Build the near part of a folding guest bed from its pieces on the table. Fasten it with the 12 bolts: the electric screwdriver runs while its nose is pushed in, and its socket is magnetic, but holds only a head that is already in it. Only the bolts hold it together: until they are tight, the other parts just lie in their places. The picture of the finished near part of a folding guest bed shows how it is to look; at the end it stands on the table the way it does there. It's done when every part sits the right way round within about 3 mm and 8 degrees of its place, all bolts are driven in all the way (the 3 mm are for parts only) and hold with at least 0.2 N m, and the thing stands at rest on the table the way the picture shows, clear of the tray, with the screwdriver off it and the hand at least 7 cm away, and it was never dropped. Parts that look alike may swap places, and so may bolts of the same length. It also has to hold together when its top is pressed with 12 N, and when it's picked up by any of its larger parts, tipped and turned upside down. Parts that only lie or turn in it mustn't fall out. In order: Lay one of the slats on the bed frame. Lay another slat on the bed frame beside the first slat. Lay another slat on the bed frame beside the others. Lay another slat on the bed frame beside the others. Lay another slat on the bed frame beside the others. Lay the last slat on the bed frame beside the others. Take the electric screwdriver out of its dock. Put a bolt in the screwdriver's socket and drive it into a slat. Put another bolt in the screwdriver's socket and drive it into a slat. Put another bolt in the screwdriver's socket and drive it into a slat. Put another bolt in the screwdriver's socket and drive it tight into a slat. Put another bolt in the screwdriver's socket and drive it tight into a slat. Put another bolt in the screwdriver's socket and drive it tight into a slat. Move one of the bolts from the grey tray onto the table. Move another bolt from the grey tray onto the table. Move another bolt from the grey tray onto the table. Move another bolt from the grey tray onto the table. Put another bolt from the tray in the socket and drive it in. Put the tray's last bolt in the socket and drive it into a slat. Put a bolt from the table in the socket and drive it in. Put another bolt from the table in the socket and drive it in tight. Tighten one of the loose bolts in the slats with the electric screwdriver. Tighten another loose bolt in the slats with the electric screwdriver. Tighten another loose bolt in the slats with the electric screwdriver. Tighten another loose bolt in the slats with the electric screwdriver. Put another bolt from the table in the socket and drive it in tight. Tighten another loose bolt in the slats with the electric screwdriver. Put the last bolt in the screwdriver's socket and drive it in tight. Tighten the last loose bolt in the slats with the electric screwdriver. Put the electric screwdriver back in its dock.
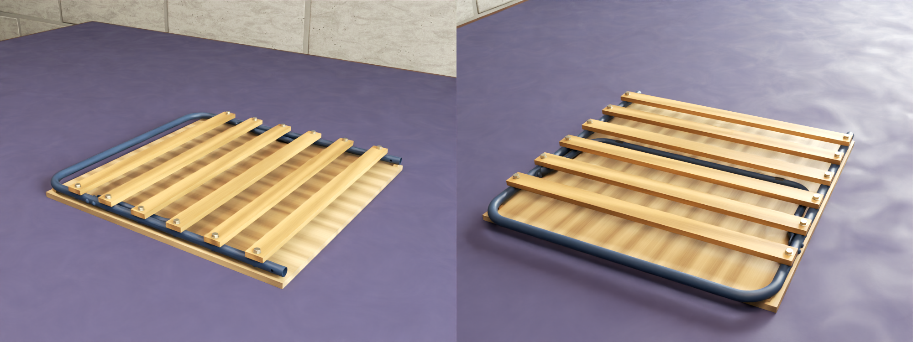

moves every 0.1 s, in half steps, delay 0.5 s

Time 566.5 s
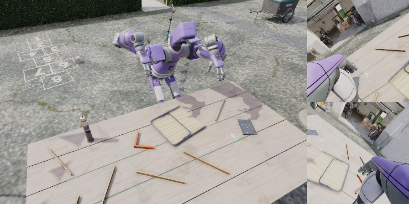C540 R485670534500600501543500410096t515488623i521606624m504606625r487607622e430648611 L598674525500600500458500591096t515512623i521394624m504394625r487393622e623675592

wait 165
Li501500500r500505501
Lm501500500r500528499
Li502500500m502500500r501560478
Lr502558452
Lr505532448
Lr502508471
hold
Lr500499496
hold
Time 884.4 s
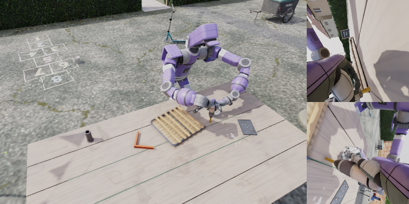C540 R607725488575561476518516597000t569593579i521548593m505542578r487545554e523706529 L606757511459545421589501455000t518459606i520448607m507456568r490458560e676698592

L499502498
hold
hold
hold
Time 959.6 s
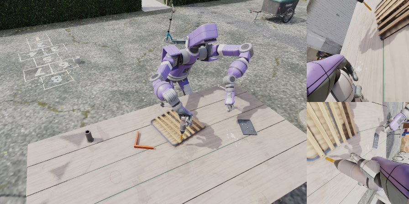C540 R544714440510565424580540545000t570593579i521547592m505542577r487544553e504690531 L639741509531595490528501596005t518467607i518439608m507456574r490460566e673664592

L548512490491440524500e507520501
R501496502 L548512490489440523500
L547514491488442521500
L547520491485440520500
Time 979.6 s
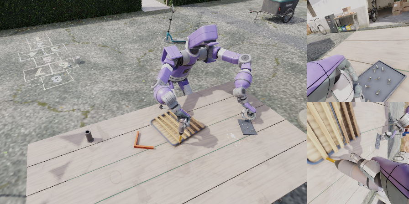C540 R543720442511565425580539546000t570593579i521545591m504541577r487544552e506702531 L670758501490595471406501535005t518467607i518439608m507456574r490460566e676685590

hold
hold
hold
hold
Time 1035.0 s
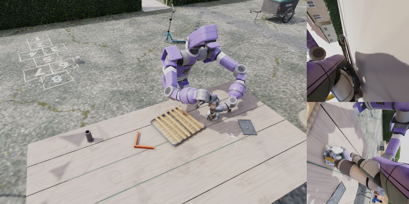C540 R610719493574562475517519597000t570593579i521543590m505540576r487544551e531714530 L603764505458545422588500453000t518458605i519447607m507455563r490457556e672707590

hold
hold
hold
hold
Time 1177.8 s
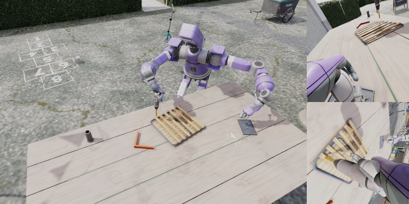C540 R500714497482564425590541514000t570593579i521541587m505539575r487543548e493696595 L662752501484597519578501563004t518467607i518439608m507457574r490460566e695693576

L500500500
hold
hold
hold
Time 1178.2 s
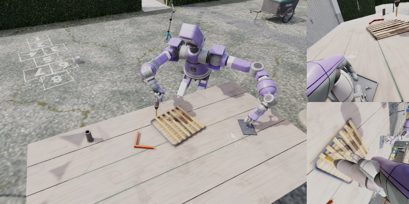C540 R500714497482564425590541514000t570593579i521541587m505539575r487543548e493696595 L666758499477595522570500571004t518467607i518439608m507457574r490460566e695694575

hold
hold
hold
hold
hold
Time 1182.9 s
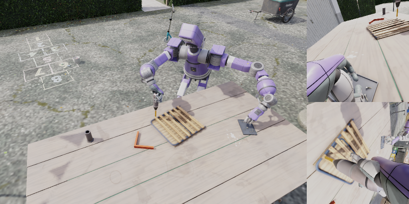C540 R499716498482564425590541514000t570593579i521541587m505539575r487543548e491698596 L666758499478595522570500571004t518467607i518439608m507457574r490460566e695693575

hold
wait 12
R500500500
R500502500
hold
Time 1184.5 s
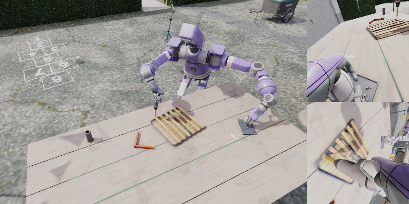C540 R499716498482564425590541514000t570593579i521541587m505539575r487543548e491698596 L666758499478595522570500571004t518467607i518439608m507457574r490460566e695693575

R501500502
R501500502
R500502500
hold
R501500502
R501500502
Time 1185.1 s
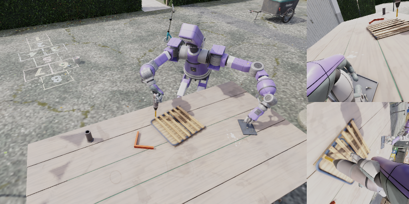C540 R499717498483564425590541514000t570593579i521541587m505539575r487543548e491698596 L666758499478595522570500571004t518467607i518439608m507457574r490460566e695693575

hold
R501500502
R501500502
R501500502
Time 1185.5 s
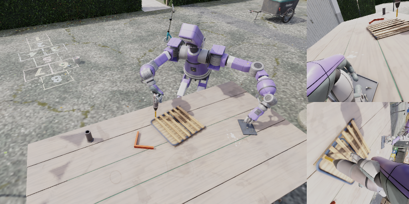C540 R499717498482564425590541514000t570593579i521541587m505539575r487543548e491698596 L666758499478595522570500571004t518467607i518439608m507457574r490460566e695693575

R501500502
R501500502
R501500502
R501500502
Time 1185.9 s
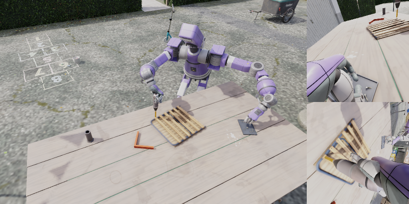C540 R499718498483564425590541514000t570593579i521541587m505539575r487543548e491699596 L666758499478595522570500571004t518467607i518439608m507457574r490460566e695693575

R501500502
R501500502
R501500502
R501502502
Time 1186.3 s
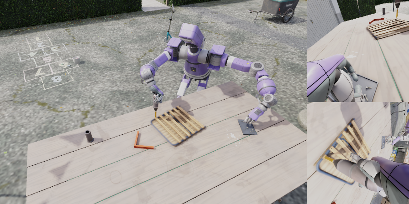C540 R499718498482564425590541514000t570593579i521541587m505539575r487543548e491699596 L666758499478595522570500571004t518467607i518439608m507457574r490460566e695693575

hold
R500498500
R500498500
hold
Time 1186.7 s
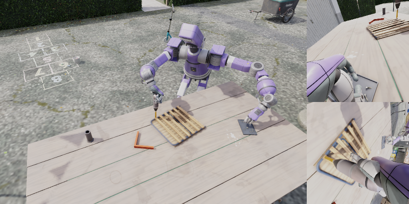C540 R499719498483564425590541514000t570593579i521541587m505539575r487543548e491699596 L666758499478595522570500571004t518467607i518439608m507457574r490460566e695693575

hold
hold
hold
hold
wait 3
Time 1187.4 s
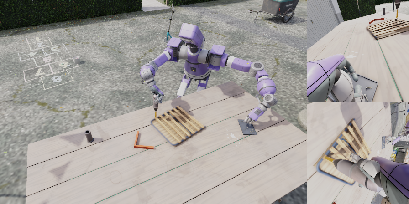C540 R499719498482564425590541514000t570593579i521541587m505539575r487543548e491699596 L666758499478595522570500571004t518467607i518439608m507457574r490460566e695693575

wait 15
R498498501
R497500499
R501500497
R504500498
R503500501501500502500
R500498504
R495500503
R494500501
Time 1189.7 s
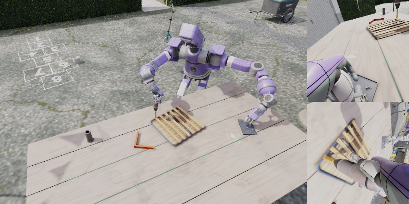C540 R499719498483564425590541514000t570593579i521541587m505539575r487543548e491699596 L666758499478595522570500571004t518467607i518439608m507457574r490460566e695693575

R498500496
R502498495
R505498497
R508498503
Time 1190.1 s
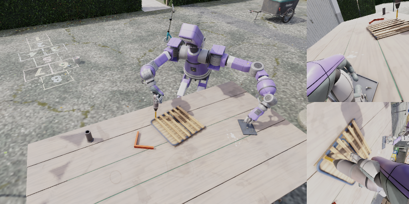C540 R499719498482564425590542514000t570593579i521541587m505539575r487543548e491699596 L666758499478595522570500571004t518467607i518439608m507457574r490460566e695693575

R503498507
R497498508
R493500503
R493500499
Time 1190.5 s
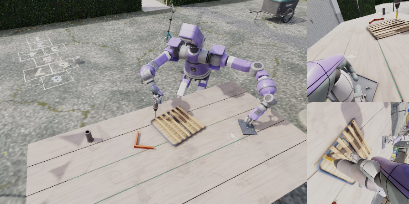C540 R499719497482564426590541514000t570593579i521541587m505539575r487543548e492699596 L666758499478595522570500571004t518467607i518439608m507457574r490460566e695693575

R497500495
R504500494i500497494
R508498498
R508498503
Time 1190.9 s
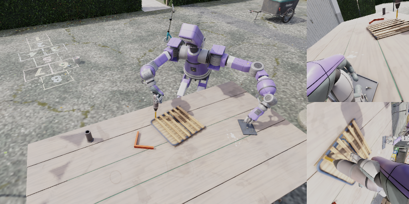C540 R499719498482564425590542514000t570593579i521541587m505539575r487543548e491700597 L666758499478595522570500571004t518467607i518439608m507457574r490460566e695693575

R503498505
R496500506
R493500503i500498493
R493500499
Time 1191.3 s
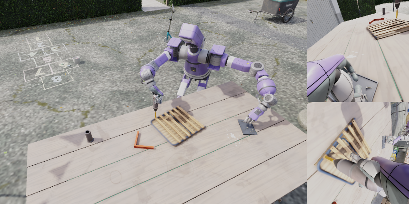C540 R499719498482564426590541514000t570593579i521541587m505539575r487543548e492699596 L666758499478595522570500571004t518467607i518439608m507457574r490460566e695693575

R498500496
R503498496
R504498498
R505498502
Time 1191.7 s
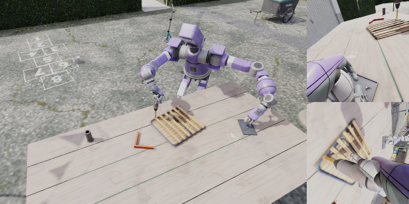C540 R499719498482564425590542514000t570593579i521540587m505539575r487543548e491700596 L666758499478595522570500571004t518467607i518439608m507457574r490460566e695693575

R504498503
R499500503
hold
hold
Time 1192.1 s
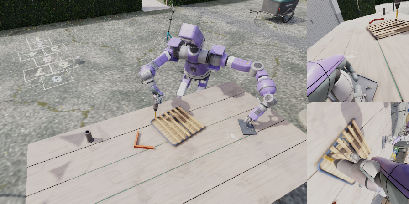C540 R499719498482564426590541514000t570593579i521541587m505539575r487543548e492699596 L666758499478595522570500571004t518467607i518439608m507457574r490460566e695693575

hold
hold
Re537540480
hold
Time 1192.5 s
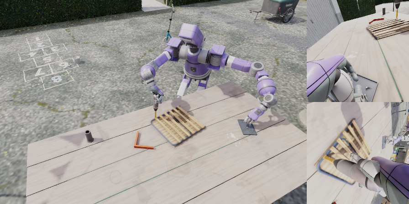C540 R499719498482564425590542514000t570593579i521541587m505539575r487543548e491699596 L666758499478595522570500571004t518467607i518439608m507457574r490460566e695693575

R500502500
hold
hold
hold
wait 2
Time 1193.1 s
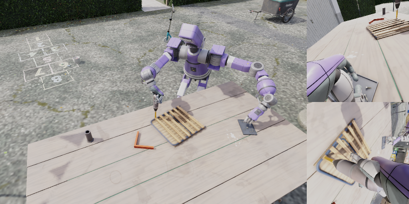C540 R499719498482564425590541514000t570593579i521540587m505539575r487543548e496704593 L666758499478595522570500571004t518467607i518439608m507457574r490460566e695694575

hold
hold
hold
hold
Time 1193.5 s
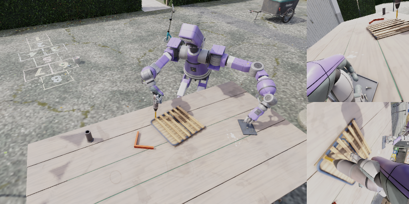C540 R499719498482564425590541514000t570593579i521540587m505539575r487543548e496704593 L666758499478595522570500571004t518467607i518439608m507457574r490460566e695694575

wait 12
R500500500
R498502501
R498504501
R498508501
R499510498
R499510498
hold
hold
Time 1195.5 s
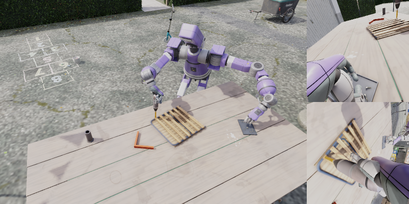C540 R499719498482564425590541514000t570593579i521540587m505539575r487543548e496704593 L666758499478595522570500571004t518467607i518439608m507457574r490460566e695694575

hold
hold
hold
hold
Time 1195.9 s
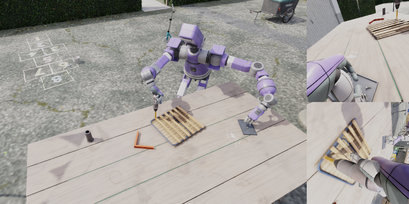C540 R499720498482564426590541514000t570593579i521540587m505539575r487543548e496704593 L666758499478595522570500571004t518467607i518439608m507457574r490460566e695694575

hold
hold
hold
hold
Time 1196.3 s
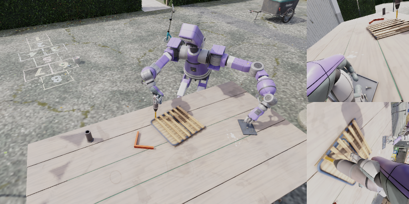C540 R499720498482565426590541514000t570593579i521540587m505539575r487543548e496704593 L666758499478595522570500571004t518467607i518439608m507457574r490460566e695694575

hold
hold
hold
hold
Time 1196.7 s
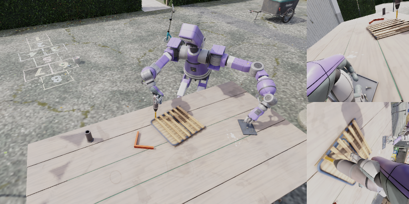C540 R499720498482564426590541514000t570593579i521540587m505539575r487543548e496704593 L666758499478595522570500571004t518467607i518439608m507457574r490460566e695694575

hold
hold
hold
hold
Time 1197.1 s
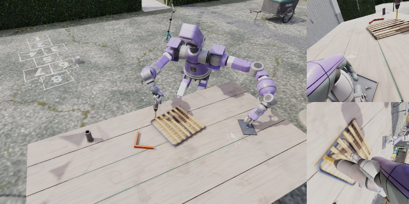C540 R499720498482564426590541514000t570593579i521540587m505539575r487543548e496704593 L666758499478595522570500571004t518467607i518439608m507457574r490460566e695694575

hold
hold
hold
R498506501
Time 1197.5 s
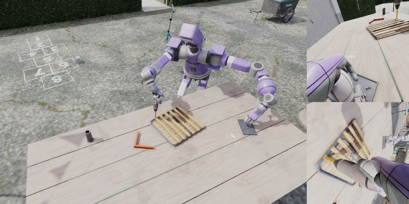C540 R499720498482564426590541514000t570593579i521540587m505539575r487543548e496704593 L666758499478595522570500571004t518467607i518439608m507457574r490460566e695694575

R498508501
hold
hold
hold
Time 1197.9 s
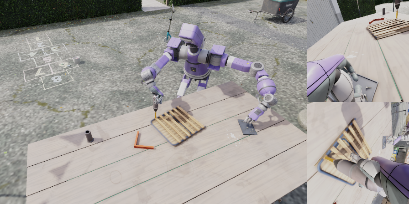C540 R499720498482564426590541514000t570593579i521540587m505539575r487543548e496705593 L666758499478595522570500571004t518467607i518439608m507457574r490460566e695694575

hold
hold
hold
hold
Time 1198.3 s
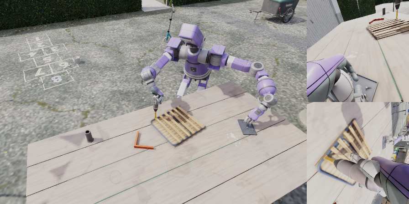C540 R499720498482564426590541514000t570593579i521540587m505539575r487543548e496705594 L666758499478595522570500571004t518467607i518439608m507457574r490460566e695694575

hold
R498508501
hold
hold
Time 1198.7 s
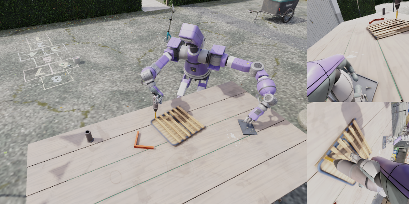C540 R499720498482564426590541514000t570593579i521540587m505539575r487543548e496705594 L666758499478595522570500571004t518467607i518439608m507457574r490460566e695694575

R499506498
hold
hold
R500506500
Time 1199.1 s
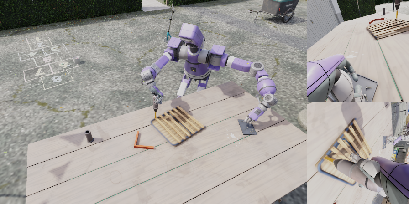C540 R499720498482564425590541514000t570593579i521540587m505539575r487543548e496705594 L666758499478595522570500571004t518467607i518439608m507457574r490460566e695694575

hold
hold
R498508501
hold
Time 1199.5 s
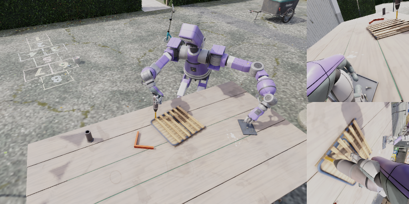C540 R499721498482564426590541514000t570593579i521540587m505539575r487543548e496705594 L666758499478595522570500571004t518467607i518439608m507457574r490460566e695694575

hold
hold
hold
hold
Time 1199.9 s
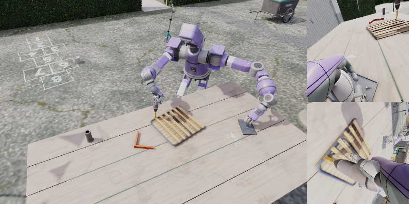C540 R499721498482564425590541514000t570593579i521540587m505539575r487543548e496705594 L666758499478595522570500571004t518467607i518439608m507457574r490460566e695694575

hold
hold
hold
hold
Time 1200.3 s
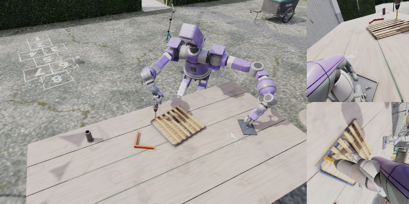C540 R499721498482564425590541514000t570593579i521540587m505539575r487543548e496705594 L666758499478595522570500571004t518467607i518439608m507457574r490460566e695694575

hold
hold
hold
R499502498
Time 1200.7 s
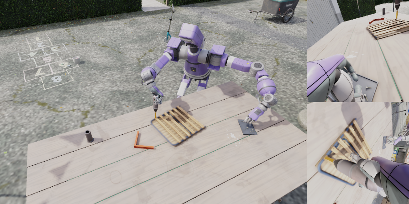C540 R499721498482564425590541514000t570593579i521540587m505539575r487543548e496705594 L666758499478595522570500571004t518467607i518439608m507457574r490460566e695694575

R499498498
R510498502497500508500
R523498507495500518500
R538500511492500526500
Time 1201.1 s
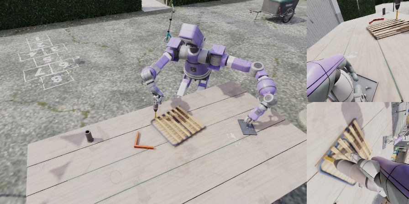C540 R499721498482564425590541514000t570593579i521540587m505539575r487543548e496705594 L666758499478595522570500571004t518467607i518439608m507457574r490460566e695694575

R549502514491500533500
R552506515490500536500
R552508515490500536500
R544508512492500530500
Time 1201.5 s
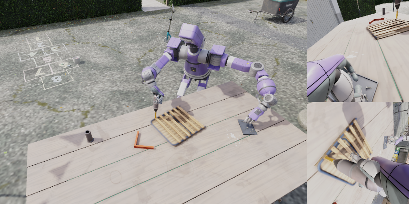C540 R501720499479562425587547514000t570593579i521541587m505539575r487543548e496707594 L666758499478595522570500571004t518467607i518439608m507457574r490460566e695694575

R533504509493500523500
R512488503498500510500
R492474497504500494500
R467460491509500478500
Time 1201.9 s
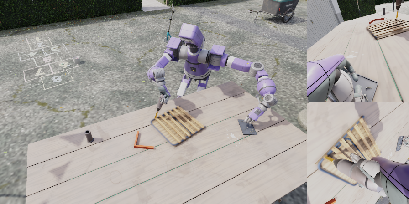C540 R510721501464549421573568509000t570593579i521541587m505539575r487543548e495713596 L666758499478595522570500571004t518467607i518439608m507457574r490460566e695694575

R447456487511500464500
R437456484512500456500
R441468484512498459500
R456478488510500469500
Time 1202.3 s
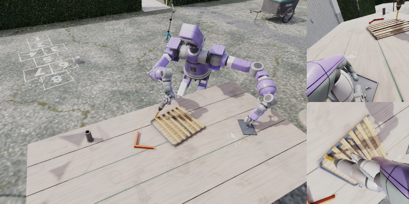C540 R513719502461545420568573507000t570593579i521541587m505539575r487543548e496713596 L666758499478595522570500571004t518467607i518439608m507457574r490460566e695694575

R472488493506500480500
R488494499504500489500
hold
hold
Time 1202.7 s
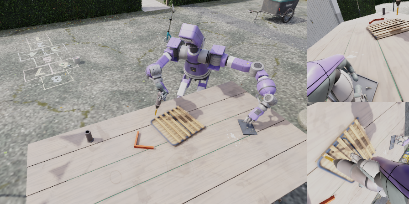C540 R502712499476560424585550513000t570593579i521540587m505539575r487543548e496703593 L666758499478595522570500571004t518467607i518439608m507457574r490460566e695694575

hold
R498498501
hold
hold
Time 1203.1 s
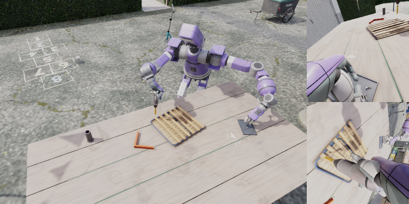C540 R499711498483564425590541514000t570593579i521540587m505539575r487543548e497698592 L666758499478595522570500571004t518467607i518439608m507457574r490460566e695694575

hold
hold
hold
hold
hold
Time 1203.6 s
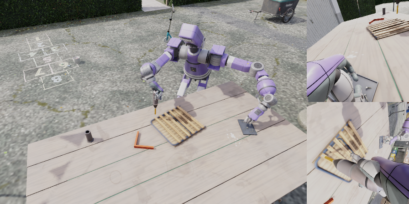C540 R498711498482564425590541514000t570593579i521540587m505539575r487543548e497698592 L666758499478595522570500571004t518467607i518439608m507457574r490460566e695694575

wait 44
L497502504500502500500
L494508510500506500500
L490516516500510500500
L486520518500510500500
L487520515501510502500
L492520511501508502500
L494518507
L497514504
L499508503
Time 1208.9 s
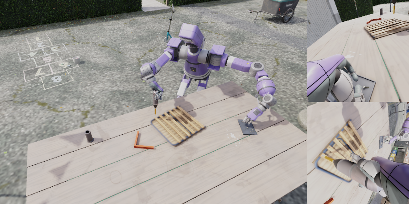C540 R498711498482564425590541514000t570593579i521540587m505539575r487543548e497698592 L664760501479595523574500568004t518467607i518439608m507457574r490460566e695694575

L501504502
hold
hold
hold
